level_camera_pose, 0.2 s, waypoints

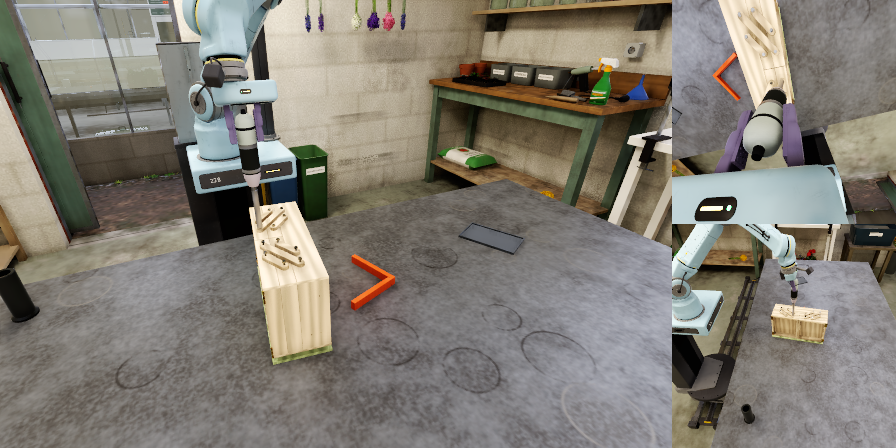R -175 159 614, 8 96 -25, -96 0 -29, 33. Base. Camera 521, -1 48 88, 100 2 0
R456540403508596475404500471033 B500500500

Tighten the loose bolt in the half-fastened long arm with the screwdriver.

R456541403508597475404500471020
